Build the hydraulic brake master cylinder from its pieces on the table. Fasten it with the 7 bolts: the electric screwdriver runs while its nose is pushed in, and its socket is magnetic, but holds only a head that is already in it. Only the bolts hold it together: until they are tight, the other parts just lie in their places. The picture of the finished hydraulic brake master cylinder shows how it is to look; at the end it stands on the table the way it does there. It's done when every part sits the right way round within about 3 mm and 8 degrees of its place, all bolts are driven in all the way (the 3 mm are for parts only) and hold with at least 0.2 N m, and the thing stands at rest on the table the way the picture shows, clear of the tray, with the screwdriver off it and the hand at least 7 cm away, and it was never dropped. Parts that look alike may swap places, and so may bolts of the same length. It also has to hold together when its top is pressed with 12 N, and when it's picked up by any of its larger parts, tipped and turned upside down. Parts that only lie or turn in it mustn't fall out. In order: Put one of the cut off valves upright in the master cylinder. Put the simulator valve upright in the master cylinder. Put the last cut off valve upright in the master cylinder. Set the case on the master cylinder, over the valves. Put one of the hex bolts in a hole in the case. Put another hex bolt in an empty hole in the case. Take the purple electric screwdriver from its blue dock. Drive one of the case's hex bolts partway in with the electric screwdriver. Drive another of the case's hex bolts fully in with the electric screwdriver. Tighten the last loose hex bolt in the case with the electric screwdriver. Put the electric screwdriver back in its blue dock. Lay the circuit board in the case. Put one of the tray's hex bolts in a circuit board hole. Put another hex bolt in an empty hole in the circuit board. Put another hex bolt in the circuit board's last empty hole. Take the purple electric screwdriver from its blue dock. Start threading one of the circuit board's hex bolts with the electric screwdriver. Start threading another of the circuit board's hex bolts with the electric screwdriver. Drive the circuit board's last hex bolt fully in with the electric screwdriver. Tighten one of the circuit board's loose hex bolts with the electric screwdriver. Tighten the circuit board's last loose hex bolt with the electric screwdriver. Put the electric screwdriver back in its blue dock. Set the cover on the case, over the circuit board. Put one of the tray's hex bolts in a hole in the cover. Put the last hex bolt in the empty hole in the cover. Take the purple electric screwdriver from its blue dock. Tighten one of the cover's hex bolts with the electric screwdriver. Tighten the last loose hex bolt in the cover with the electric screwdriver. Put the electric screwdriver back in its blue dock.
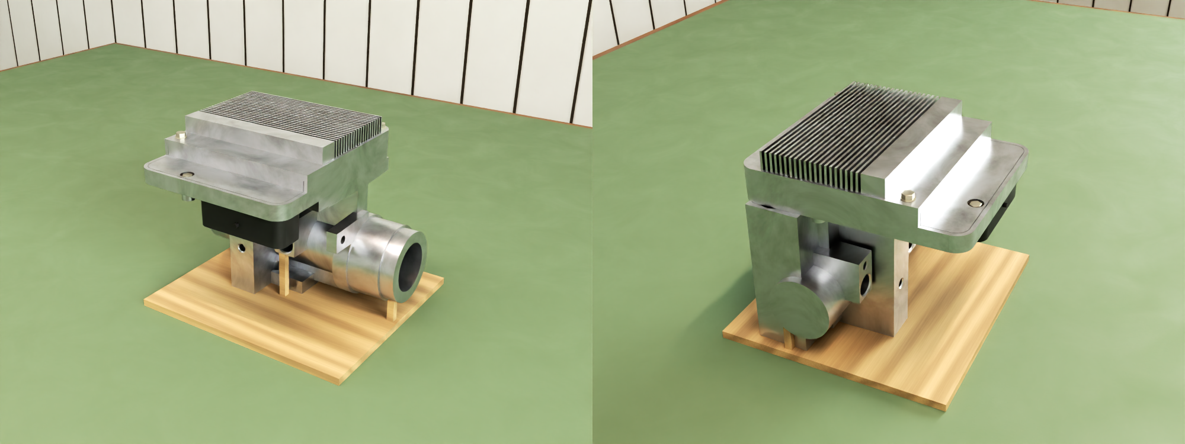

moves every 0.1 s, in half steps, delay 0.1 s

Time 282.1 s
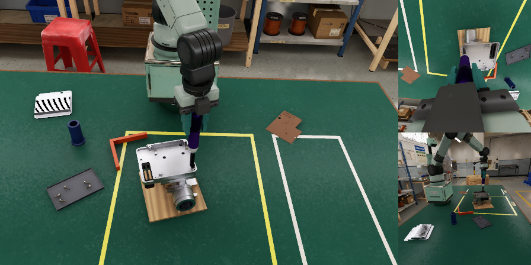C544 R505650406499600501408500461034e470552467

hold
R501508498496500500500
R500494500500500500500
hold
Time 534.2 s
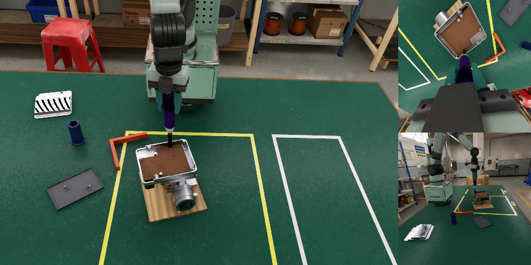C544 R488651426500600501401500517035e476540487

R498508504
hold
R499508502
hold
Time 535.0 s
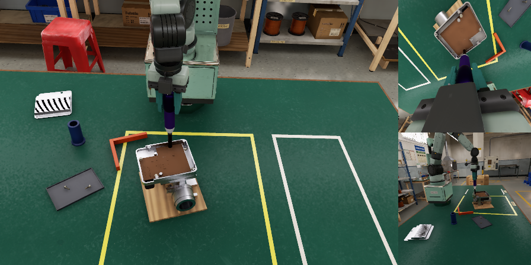C544 R488651426500600501401500517035e476540486

hold
hold
hold
hold
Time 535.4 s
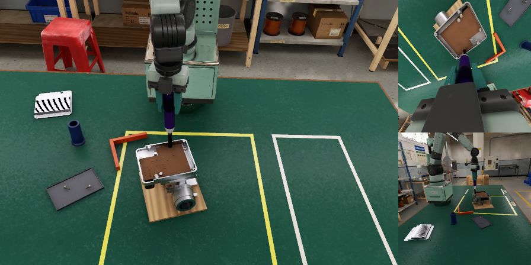C544 R488651426500600501401500517035e476540486

hold
hold
hold
hold
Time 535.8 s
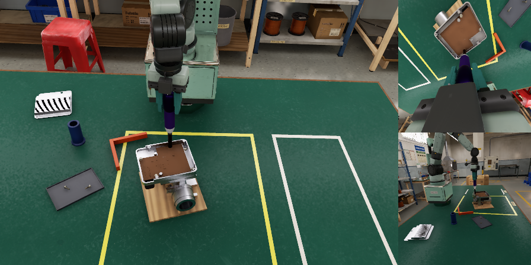C544 R488651426500600501401500517035e476540486

hold
hold
hold
hold
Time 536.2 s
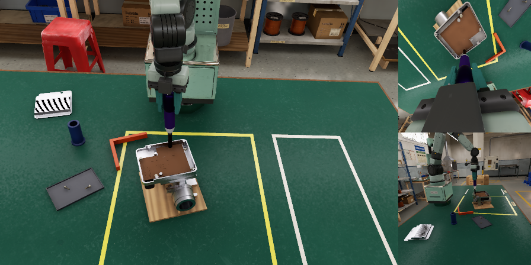C544 R488651426500600501401500517035e476540486

hold
hold
hold
hold
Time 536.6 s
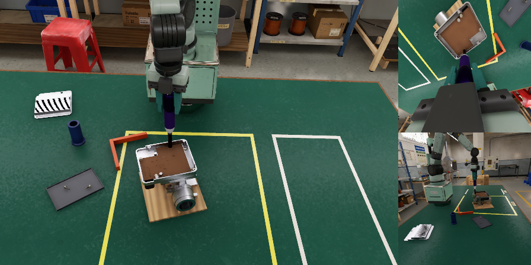C544 R488651426500600501401500517035e476540486

hold
hold
hold
hold
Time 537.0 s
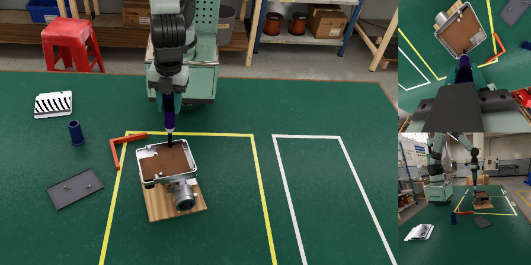C544 R488651426500600501401500517035e476540486

hold
hold
hold
hold
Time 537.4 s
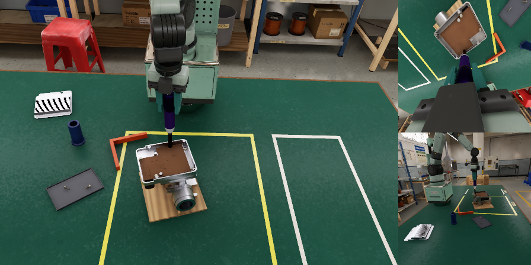C544 R488651426500600501401500517035e476540486

hold
hold
hold
hold
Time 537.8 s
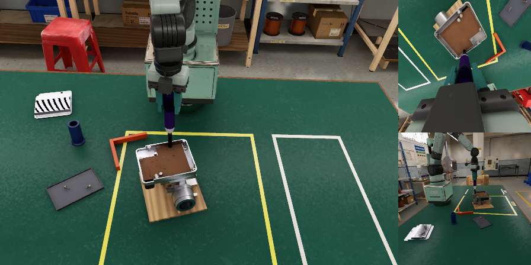C544 R488651426500600501401500517035e476540486

hold
hold
hold
hold
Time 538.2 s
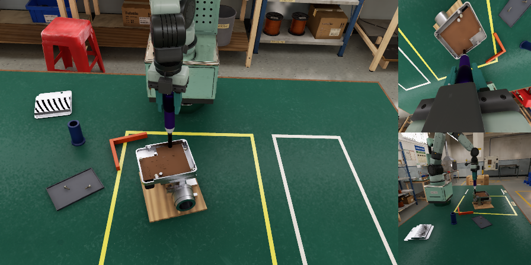C544 R488651426500600501401500517035e476540486

hold
R499498502
R499484502
R494476499
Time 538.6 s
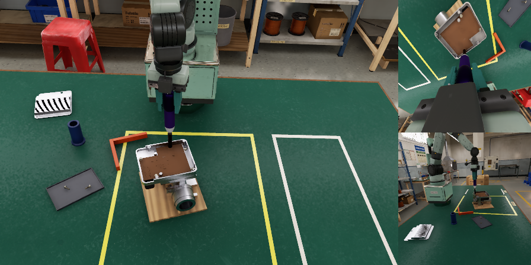C544 R488650426500600501401500517035e476539487

R487470495
R473474482
R453484467
R436492456
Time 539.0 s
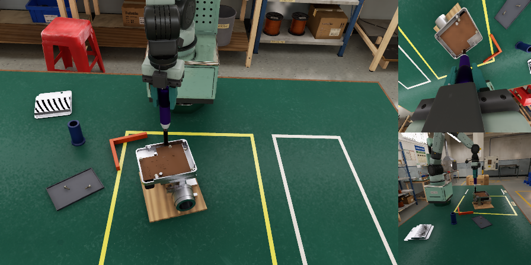C544 R484645423500600502401500517035e476539489

R432496451
R439502459
R453506467
R471510481
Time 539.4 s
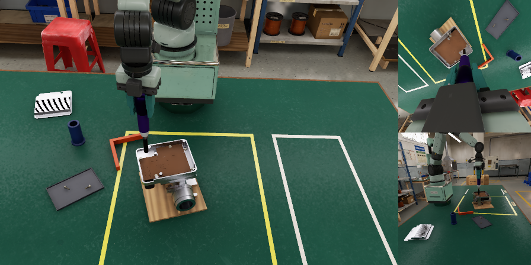C544 R470645414500600502401500517035e470542483

R488512493
R498510499
hold
R502498501498500499500
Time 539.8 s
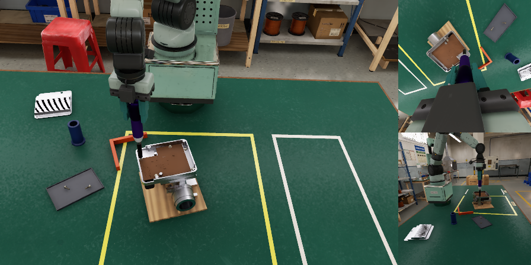C544 R468648412500600501401500517035e468544480

hold
R500498500
hold
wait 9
R501502498
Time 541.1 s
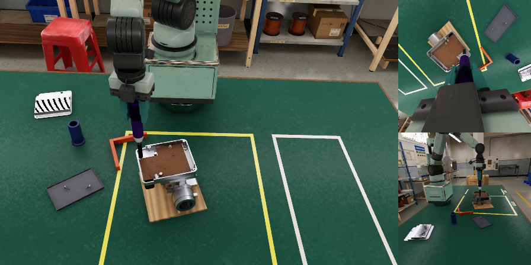C544 R468648412500600501401500517035e468544480

R501506498
R500506500
R499506502
R499508502
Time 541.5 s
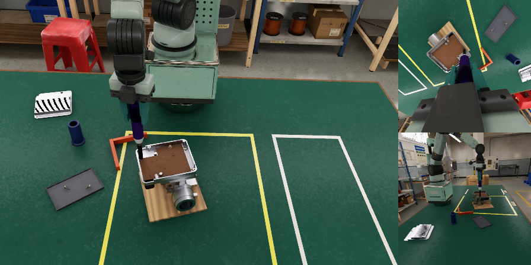C544 R468648412500600500401500517035e467545480

R499508502
R499508502
R499510502
hold
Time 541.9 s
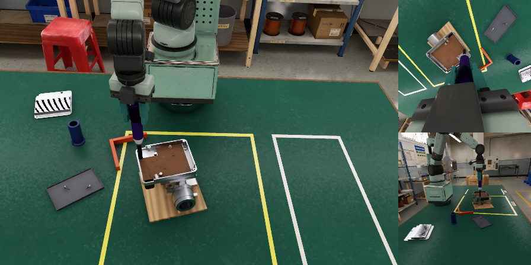C544 R468649412500600500401500517035e467545479

R499508502
hold
R499508502
R500508500
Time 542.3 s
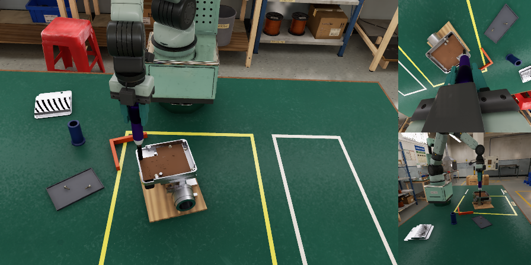C544 R468650412500600500401500517035e467545479

hold
R499508502
R499508502
hold
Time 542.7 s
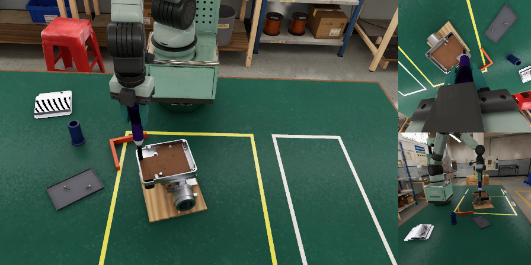C544 R468650412500600500401500517035e467545479

hold
R500508500
hold
R499508502
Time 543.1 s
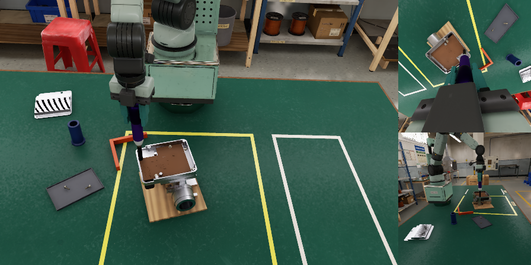C544 R468651412500600501401500517035e467545479

hold
R499508502
hold
hold
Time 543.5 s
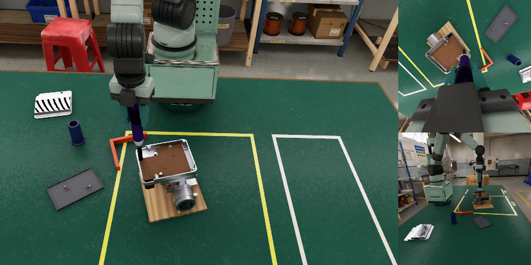C544 R468651412500600500401500517035e467545479

hold
hold
hold
hold
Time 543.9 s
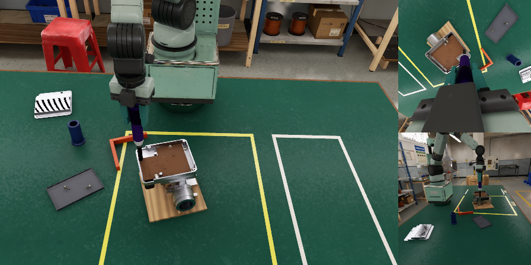C544 R468651412500600500401500517035e467545478

hold
hold
hold
hold
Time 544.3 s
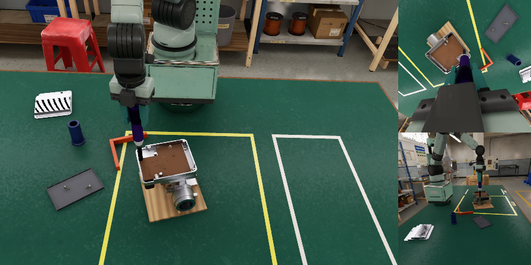C544 R468651412500600500401500517035e467545478

hold
hold
hold
hold
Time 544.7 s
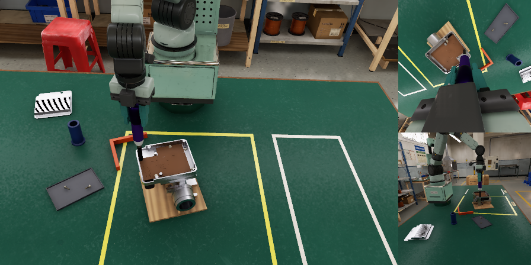C544 R468651412500600500401500517035e467545478

hold
hold
hold
hold
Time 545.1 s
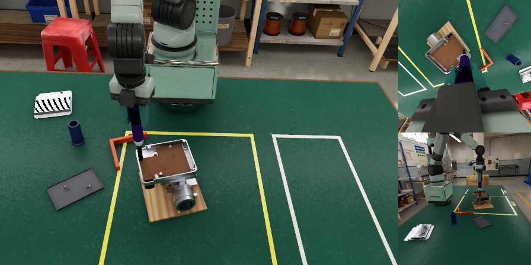C544 R468651412500600500401500517035e467545478

hold
R499504502
R499492502
R500478500
